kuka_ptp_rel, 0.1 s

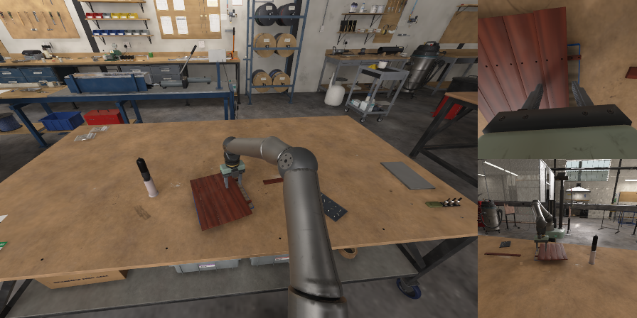R joints 12 57 42 70 -38 68 15, 670 109 817, -2 -1 -100, 27 -96 1, 58. Torso joints 428. Base. Camera 20 142 1454, 80 -7 -60, -9 -100 0

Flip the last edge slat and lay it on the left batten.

PTP_REL {A1 -0.83, A2 0.12, A3 0.07, A4 -3.15, A5 0.54, A6 2.47, A7 -1.07}
